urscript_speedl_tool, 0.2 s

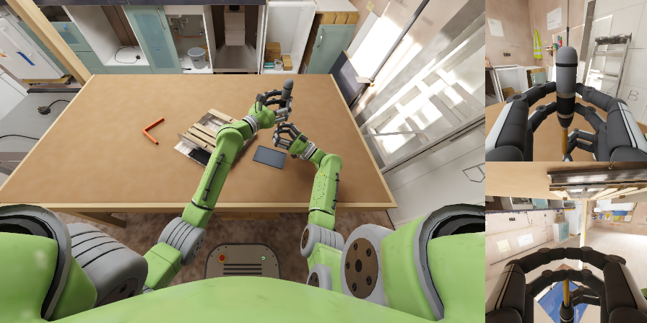R 142 539 498, -77 -8 63, -64 0 -77, 0, tips 18 -6 130, 18 5 130, -18 7 130, -18 -6 130. L 144 385 491, 73 -2 68, 68 1 -73, 23, tips 18 19 146, 18 -20 146, -18 -20 146, -18 19 145. Base. Head 0 58. Camera 1445, 0 85 53, 100 0 0

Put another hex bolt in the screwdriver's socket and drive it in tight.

speedl(in_tool([0.000, 0.000, 0.000, 0.00, 0.00, 0.00]), a=5) # right
rq_move(255) # right
set_thumb([0.000, 0.000, 0.000]) # right
set_index([0.000, 0.000, 0.000]) # right
set_middle([0.000, 0.000, 0.000]) # right
set_ring([0.000, 0.000, 0.000]) # right
speedl(in_tool([0.001, 0.000, -0.007, 0.00, 0.00, 0.00]), a=5) # left
rq_move(238) # left
set_thumb([0.000, 0.000, 0.000]) # left
set_index([0.000, 0.000, 0.000]) # left
set_middle([0.000, 0.000, -0.005]) # left
set_ring([0.000, 0.000, 0.000]) # left
set_base([0.000, 0.000, 0.00])
set_head([0.00, 0.00])
